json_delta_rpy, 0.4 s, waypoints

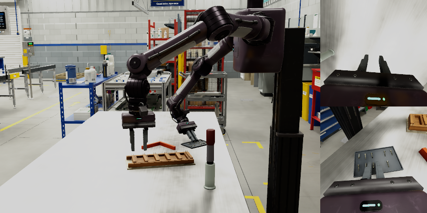R 316 -286 780, -46 66 -59, 82 57 0, 11. L 520 483 976, 0 0 -100, 97 26 0, 31. Base. Camera 348 1609 1336, 8 -98 -19, -100 -8 -1

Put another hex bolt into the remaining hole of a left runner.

{"right": {"position": {"x": -0.5, "y": -0.2, "z": -1.4}, "grip": 0.00}, "left": {"position": {"x": -0.2, "y": 0.0, "z": 0.1}, "rotation": {"roll": 0.0, "pitch": -0.2, "yaw": 0.0}}, "base": {"forward": 0.0, "left": -0.6, "turn_left": 0.0}}
